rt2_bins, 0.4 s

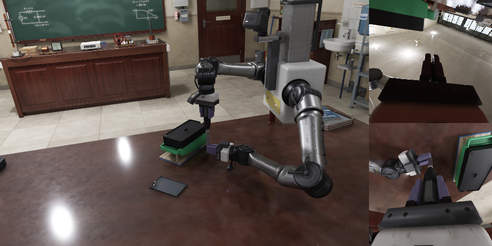R 450 179 300, 0 -1 -100, 80 -60 0, 29. L 442 183 126, 87 -50 0, 50 87 0, 4. Base. Camera 592 1327 779, -3 -91 -41, -100 6 -6

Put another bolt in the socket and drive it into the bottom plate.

0 128 128 127 128 128 128 254 128 128 128 128 128 128 210 128 128 128
